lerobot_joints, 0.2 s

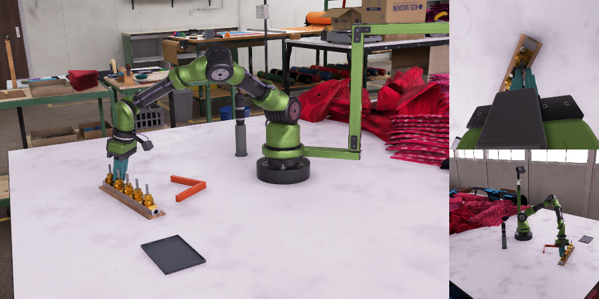R joints 19 54 -58 92 37 58 -21, 261 -439 46, 2 -23 -97, -100 -7 0, 8. Camera 1451 399 540, -89 -36 -29, -37 93 -4
{"j1.pos": 18.8, "j2.pos": 54.5, "j3.pos": -57.9, "j4.pos": 92.4, "j5.pos": 36.9, "j6.pos": 58.3, "j7.pos": -21.3, "grip.pos": 9}

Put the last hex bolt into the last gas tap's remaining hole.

{"j1.pos": 19.0, "j2.pos": 54.8, "j3.pos": -57.5, "j4.pos": 92.5, "j5.pos": 37.4, "j6.pos": 57.8, "j7.pos": -21.3, "grip.pos": 0}
